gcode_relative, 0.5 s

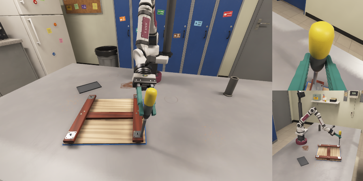R 560 98 162, 81 30 -51, 43 -89 16, 29. Camera 867 158 434, -81 -26 -52, -29 96 -2

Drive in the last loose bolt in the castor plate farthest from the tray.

G91 G1 X-1.0 Y1.5 Z-0.3 A-0.8 B-0.1 C0.0 S0.0
